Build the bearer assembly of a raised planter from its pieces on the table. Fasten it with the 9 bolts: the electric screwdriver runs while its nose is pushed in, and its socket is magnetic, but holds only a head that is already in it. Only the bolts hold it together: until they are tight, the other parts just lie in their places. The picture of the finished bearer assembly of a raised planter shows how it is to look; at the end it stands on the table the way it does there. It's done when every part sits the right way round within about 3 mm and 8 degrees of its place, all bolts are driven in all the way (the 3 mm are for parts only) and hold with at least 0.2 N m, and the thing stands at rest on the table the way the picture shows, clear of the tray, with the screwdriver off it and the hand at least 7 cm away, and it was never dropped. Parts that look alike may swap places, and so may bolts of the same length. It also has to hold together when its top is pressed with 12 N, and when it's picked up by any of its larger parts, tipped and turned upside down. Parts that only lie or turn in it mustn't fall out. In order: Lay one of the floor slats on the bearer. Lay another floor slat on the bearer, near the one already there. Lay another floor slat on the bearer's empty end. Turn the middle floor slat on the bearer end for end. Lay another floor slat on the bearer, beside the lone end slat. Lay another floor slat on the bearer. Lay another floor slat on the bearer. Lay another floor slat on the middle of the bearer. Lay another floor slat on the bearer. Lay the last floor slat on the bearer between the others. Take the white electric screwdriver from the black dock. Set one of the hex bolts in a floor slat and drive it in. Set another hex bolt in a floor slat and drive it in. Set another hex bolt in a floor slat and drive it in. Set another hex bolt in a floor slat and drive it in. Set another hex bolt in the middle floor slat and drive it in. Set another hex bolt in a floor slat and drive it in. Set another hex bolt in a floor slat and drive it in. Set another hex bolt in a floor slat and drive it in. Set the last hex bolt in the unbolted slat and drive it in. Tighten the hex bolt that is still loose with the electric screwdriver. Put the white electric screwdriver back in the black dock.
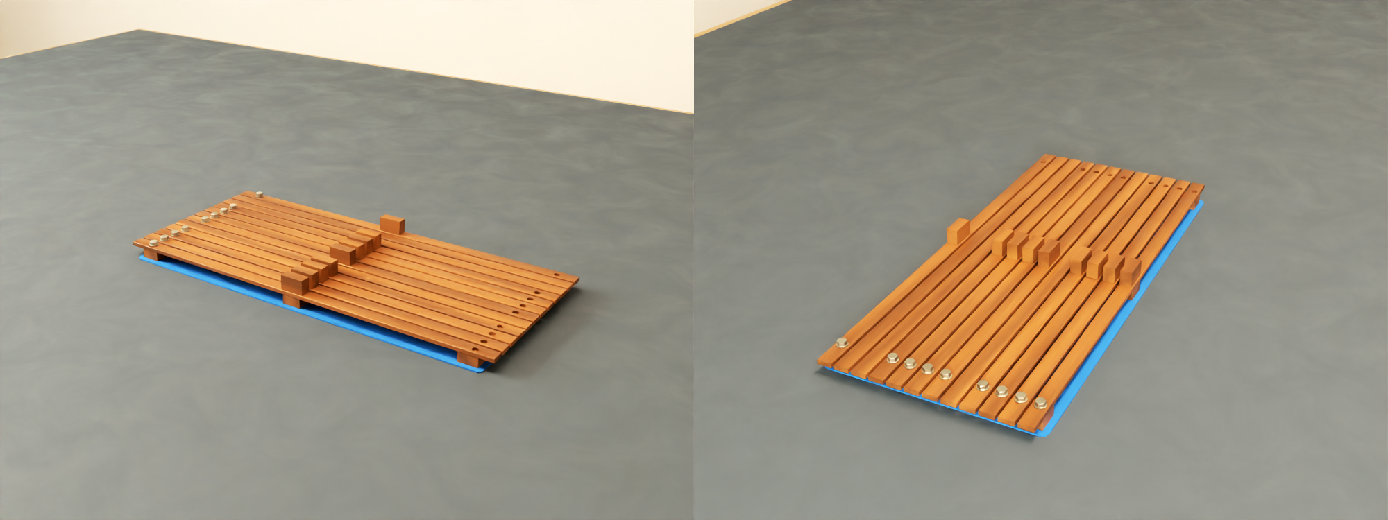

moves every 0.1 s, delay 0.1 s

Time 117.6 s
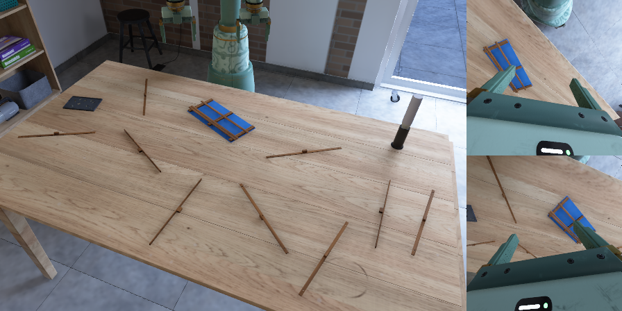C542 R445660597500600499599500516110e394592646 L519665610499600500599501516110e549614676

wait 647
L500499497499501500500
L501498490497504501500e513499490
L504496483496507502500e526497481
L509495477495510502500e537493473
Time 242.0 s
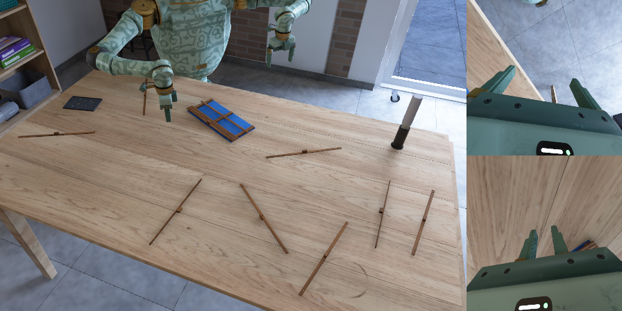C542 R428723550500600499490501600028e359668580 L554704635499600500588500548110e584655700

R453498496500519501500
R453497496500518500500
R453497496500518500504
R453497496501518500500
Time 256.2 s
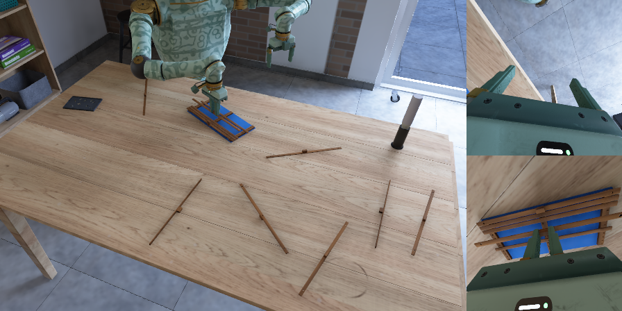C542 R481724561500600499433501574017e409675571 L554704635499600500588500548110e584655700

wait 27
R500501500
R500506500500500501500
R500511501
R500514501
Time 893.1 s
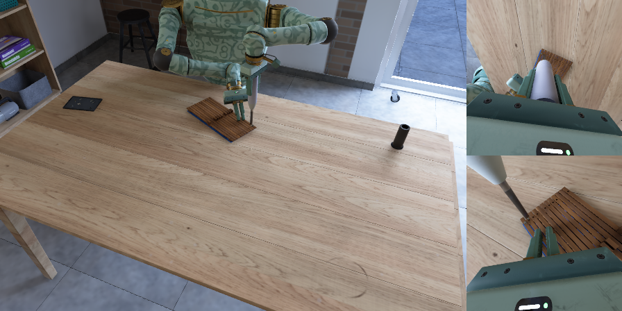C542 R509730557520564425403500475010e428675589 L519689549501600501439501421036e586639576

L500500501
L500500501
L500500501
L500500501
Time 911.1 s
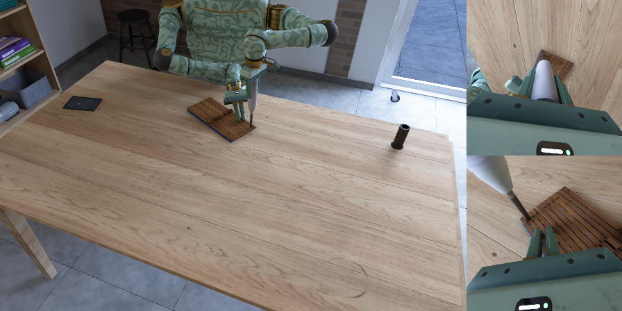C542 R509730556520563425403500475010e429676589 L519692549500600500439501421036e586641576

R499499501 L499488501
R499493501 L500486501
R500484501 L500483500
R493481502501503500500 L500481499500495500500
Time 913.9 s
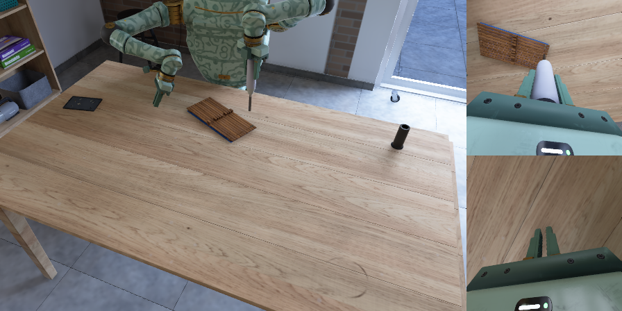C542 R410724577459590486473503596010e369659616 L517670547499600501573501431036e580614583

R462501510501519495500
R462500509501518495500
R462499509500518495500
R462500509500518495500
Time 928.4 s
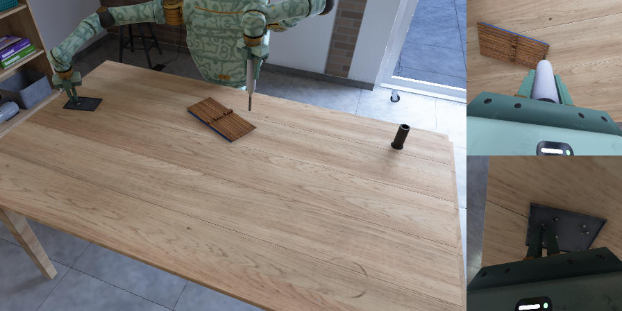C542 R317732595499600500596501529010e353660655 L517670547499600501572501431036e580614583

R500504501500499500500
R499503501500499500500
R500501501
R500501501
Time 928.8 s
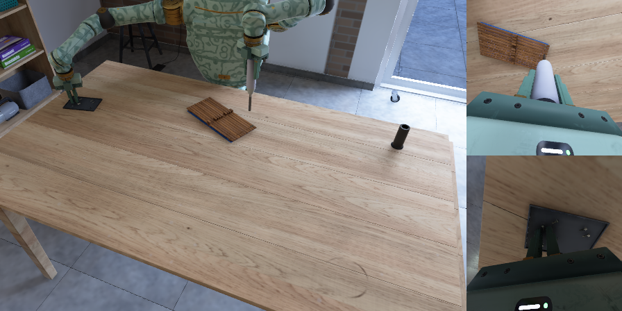C542 R317734595499600500595501530010e354660655 L517670547499600501572501431036e580614583

R500501501
R500501501
hold
R500501501
R500502501
R500499501
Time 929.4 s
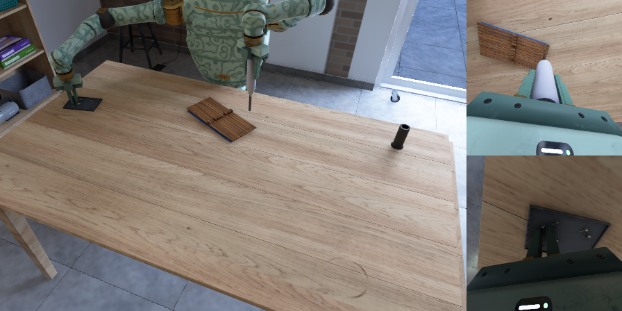C542 R317734595499600500595501530010e354660655 L517670547499600501572501431036e580614583

hold
hold
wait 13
R501500500500500500490
hold
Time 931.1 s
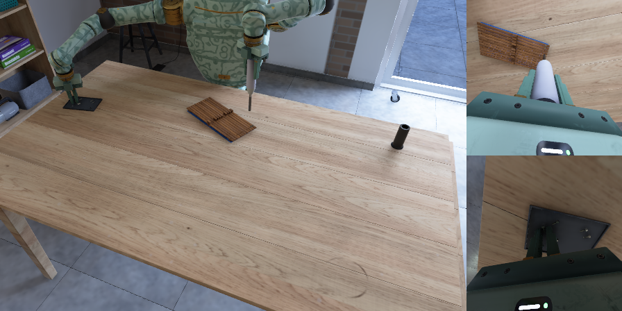C542 R317734595499600500595501530009e354660655 L517670547499600501572501431036e580614583

hold
hold
R500499501
R500493501
R500485500
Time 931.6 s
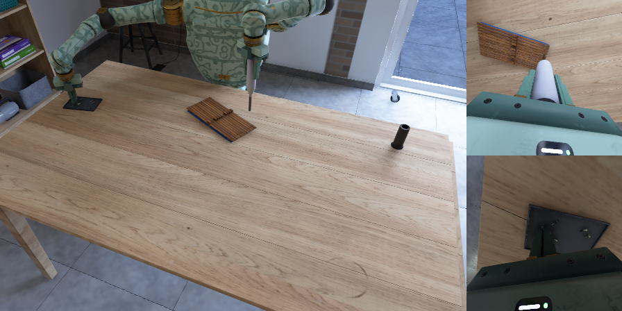C542 R317734595499600500595501530002e354660655 L517670547499600501572501431036e580614583

R506481499501497500500
R515481497502493502500
R525487496504488503500
R533494494506485504500
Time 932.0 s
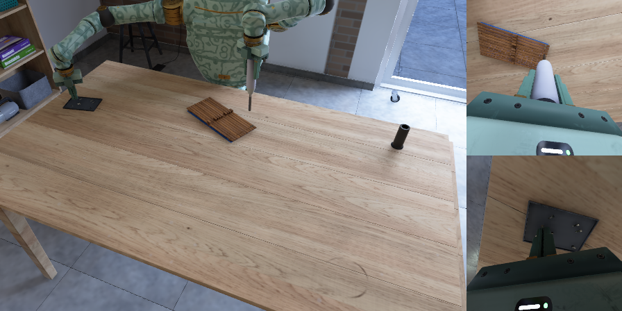C542 R321727594497600502593502537002e353658658 L517670547499600501572501431036e580614583

R536498494507483504500
R537500494506483504500
R538500493506483504500
R538500493506483505500
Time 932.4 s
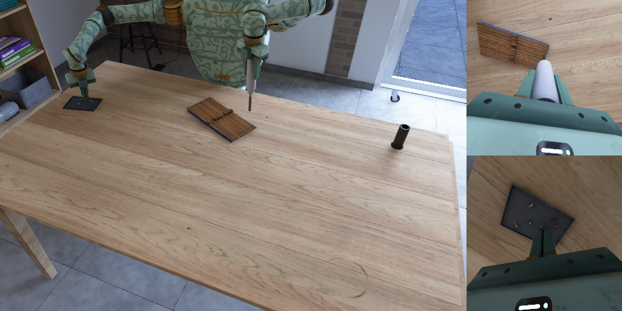C542 R337726591488599509581504559002e353658656 L517670547499600501572501431036e579614583

R537499493506483505500
R536499493506483505500
R536499493506483505500
R536500492505483505500
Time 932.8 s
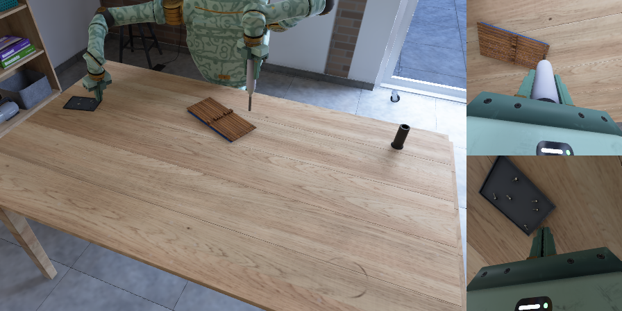C542 R352726588477597513563504578002e354660650 L517670547499600501572501431036e580614583

R536500492504483506500e504500478
R536499492504483506500
R536498491504483506500
R537498491503484507500
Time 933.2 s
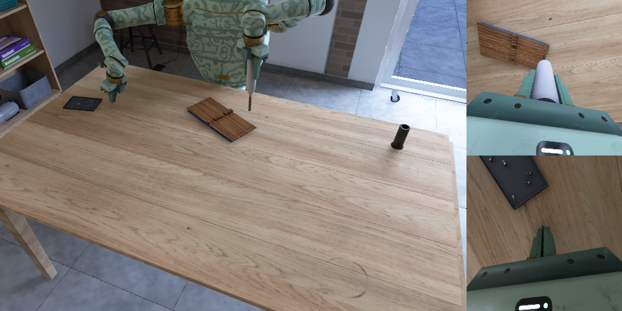C542 R370726584464593511538503593002e356660640 L517670547499600501572501431036e580615583

R537499491502484507500
R536499491502483507500
R535498491502483507500
R536498491501483507500
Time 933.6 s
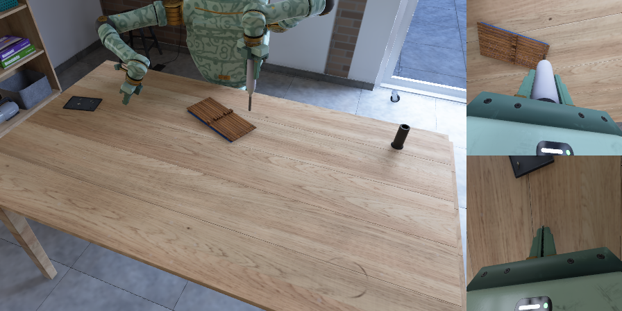C542 R384725580453588505516503599002e362661628 L517670547499600501572501431036e580615583

R537498491500483507500
R537498490500483508500
R537498490500483508500
R538498489500483507500
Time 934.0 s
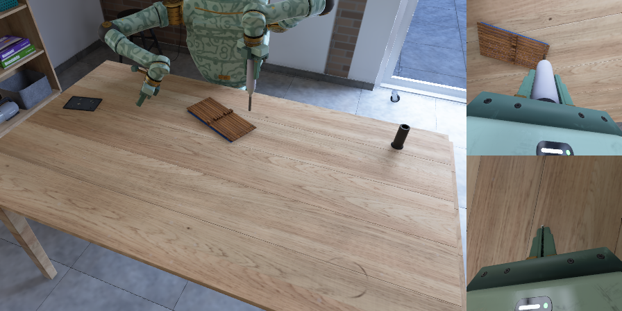C542 R399725576444582492491503600002e371661614 L517670547499600501572501431036e580615583

R538498489499483507500
R537498490498483507500
R538498490497483506500e530502475
R539498489497483506500
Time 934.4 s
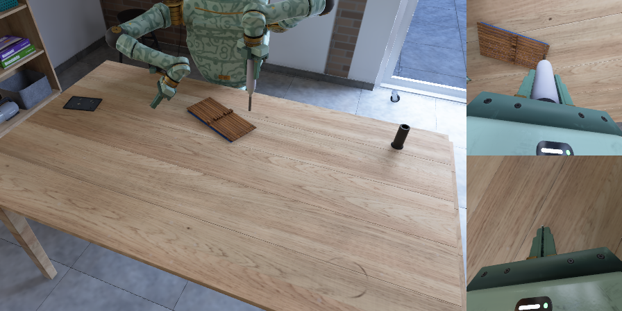C542 R418724571439575473463503593002e384660601 L517670547499600501572501431036e580615583

R539499489496483507500e537494476
R538498490496483507500
R539497490496483506500
R538498489495483505500e535496484
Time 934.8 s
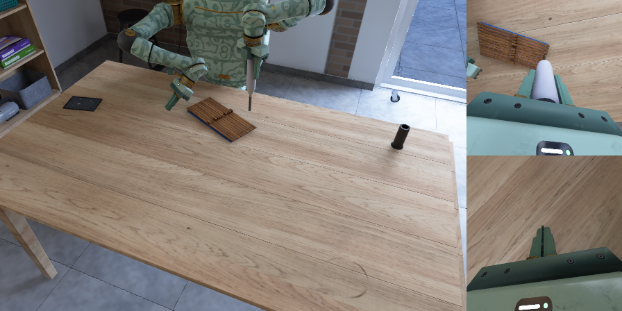C542 R432723567440568456443503582002e400659592 L517670547499600501572501431036e579614583

R538498489495483505500
R540497489495483505500
R541497489495483505500
R541498489494482505500
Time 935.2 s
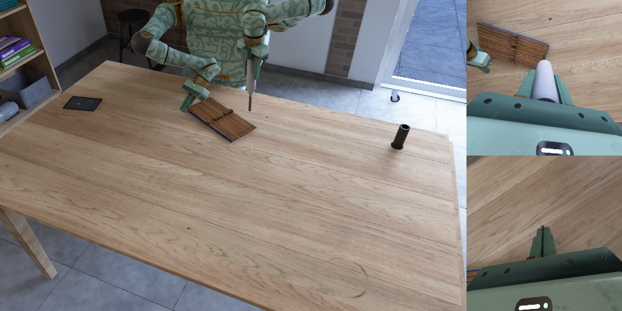C542 R452722561450558436422503563002e414659587 L517670547499600501572501431036e580614583

R541498489493482504500
R541498489493482503500e519518499
R541498489493483503500
R541498490493483503500
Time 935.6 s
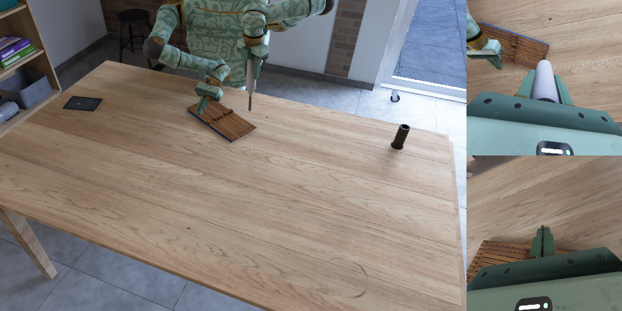C542 R467722557463550422410503544002e424665587 L517670547499600501572501431036e580614583

R542497490492482502500
R542497491492482501500e515508501
R542497491492482501500
R541497491492482501500
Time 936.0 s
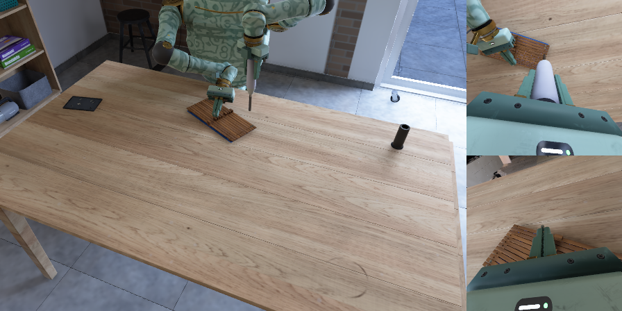C542 R485721553483539410402504520002e432668587 L517670547499600501572501431036e580614583

R542497491493482501500
R542497491493482501500e517497500
R541497492493482501500e512505501
R539497493493483501500e508508502
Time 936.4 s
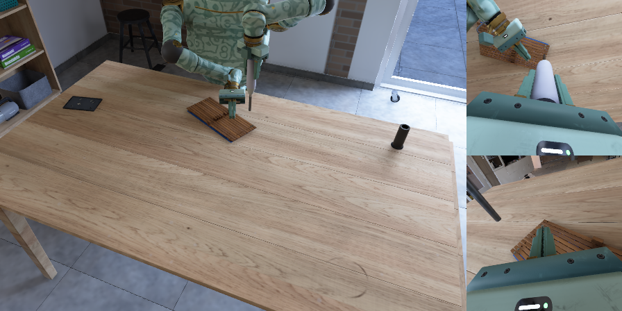C542 R503720549506529404400502494002e440667587 L517670547499600501572501431036e580614583

R533497494494485500500e506508502
R525498496495489500500e503508502
R514499498497493500500
hold
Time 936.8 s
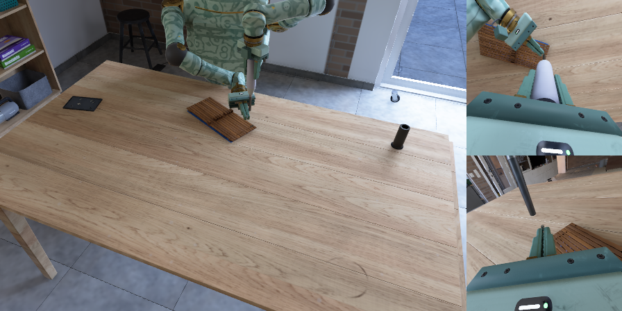C542 R517719547524521405403500476002e442670588 L517670547499600501572501431036e580614583

hold
hold
hold
hold
hold
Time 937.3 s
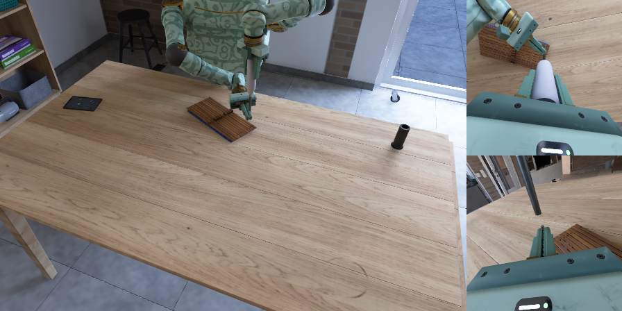C542 R517719547525521405403500475002e442670588 L517670547499600501572501431036e580614583

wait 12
L500501501
L500505501
L500508501
L500508500
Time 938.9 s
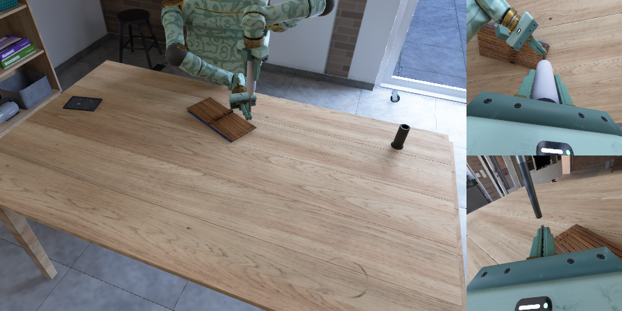C542 R517719547525521405403500475002e442670588 L517672547499600501572501431036e580616583

L500507500
R500499501 L500506501
L500504501
L500502501
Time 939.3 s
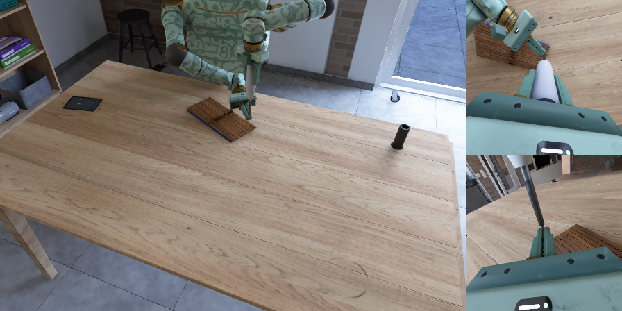C542 R517719547525521405403500475002e442670588 L517676547499600501572501431036e580617582

R500499501 L500500501500505500500
L500499500500513500500
L501499500500518500500
L501500501499520500500
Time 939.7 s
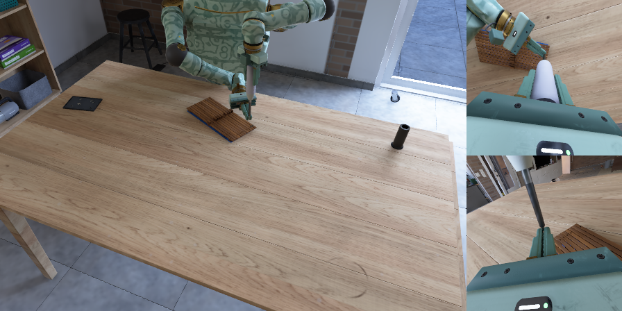C542 R517720547525521405403500475002e442670588 L517676547499600502561502420036e581619581

L501499502499520500500
L500499503500520499500
L499499502500519499500
L498499502500519500500
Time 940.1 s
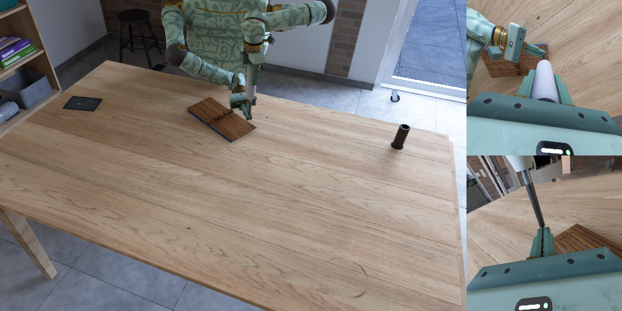C542 R517719547525521405403500474002e442670588 L517676547500600501535501406036e582622580

L498498501500519500500
L499498500500520500500
L500498499501520500500
L501498499500519501500
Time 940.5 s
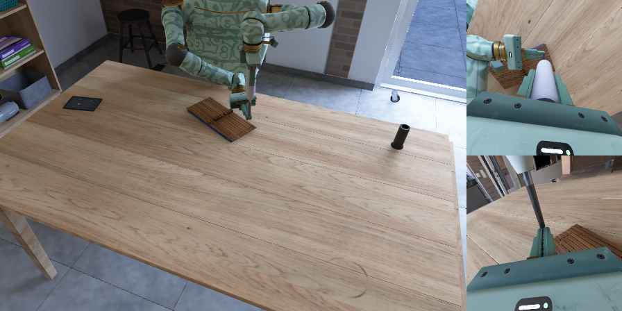C542 R517719547525521405403500475002e442670588 L517676547500600501506501400036e581625578

L502498501499519501500
L502498502499519500500
L500498502499520499500
L499498502500520499500
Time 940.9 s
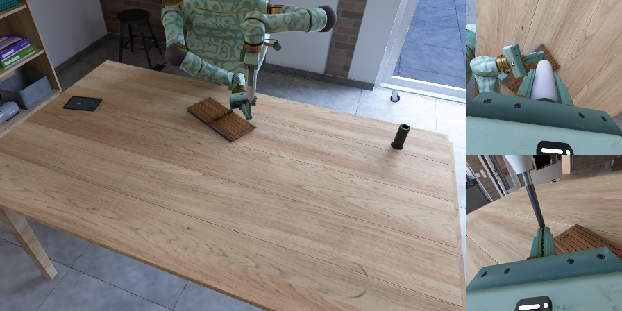C542 R517719547525521405403500474001e442670588 L517676547500600501473501404036e583628578

L499498501500519499500
L499498501500519499500
L499498501500519499500
L500498501500519500500
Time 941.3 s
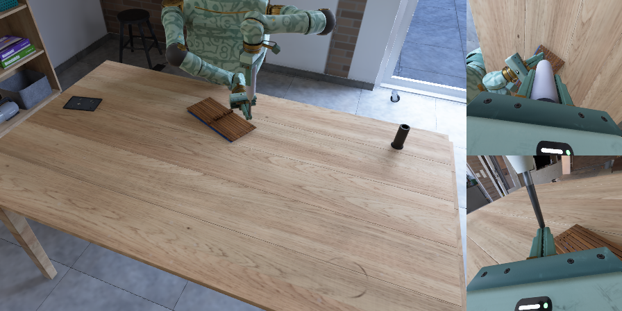C542 R517719547525521405403500475002e442670588 L517676547501600501450501413036e582631576

L500498501500515500500
hold
L500498501
L500498501500500500500
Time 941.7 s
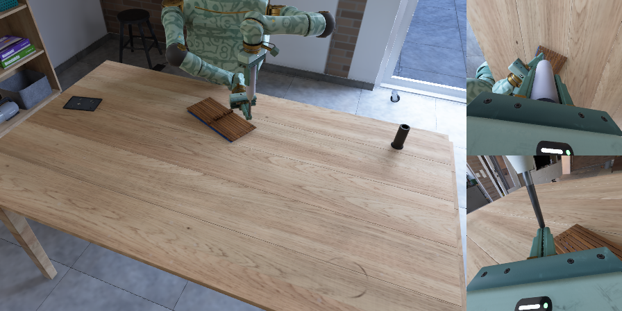C542 R517719547525521405403500475001e442670588 L517676547500600501439501421036e582632576

hold
hold
hold
hold
hold
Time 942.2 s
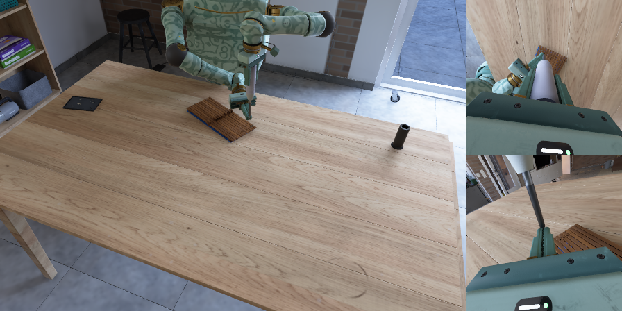C542 R517719547525521405403500475001e442670588 L517676547501600501439501421036e582632576

hold
hold
hold
hold
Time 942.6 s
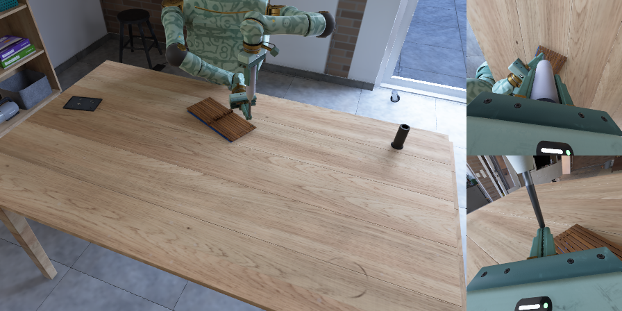C542 R517719547525521405403500475001e442670588 L517676547501600501439501421036e582632576

hold
hold
hold
hold
